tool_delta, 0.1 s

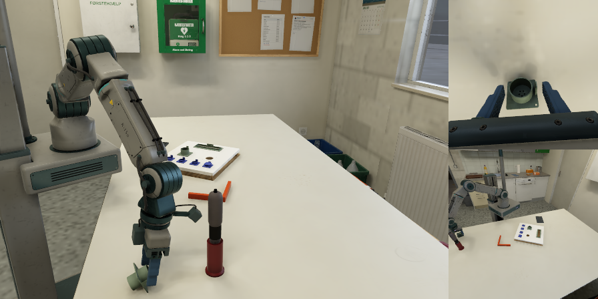R -164 524 627, -16 98 -6, 37 0 -93, 61. Base. Camera 569, 1 34 94, 100 -2 0

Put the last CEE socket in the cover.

R500500505500500500500
